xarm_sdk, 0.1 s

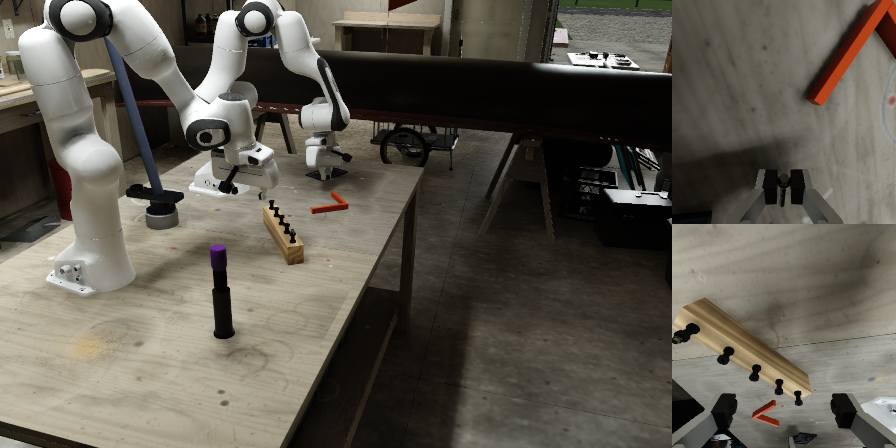R 342 -77 936, 3 17 -98, -99 15 0, 80. L 399 470 812, 13 -30 -95, -26 -93 25, 11. Camera 1007 -1458 1511, -26 88 -40, 96 29 2
right.set_servo_cartesian([341.7, -76.5, 936.3, -179.8, 10.1, -98.9])
right.set_gripper_position(850)
left.set_servo_cartesian([398.9, 469.8, 812.4, 165.0, -11.6, -12.6])
left.set_gripper_position(112)

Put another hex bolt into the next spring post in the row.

right.set_servo_cartesian([341.8, -76.3, 936.4, -179.8, 10.0, -98.9])
left.set_servo_cartesian([408.8, 434.6, 813.4, 160.3, -16.2, -18.3])
left.set_gripper_position(5)
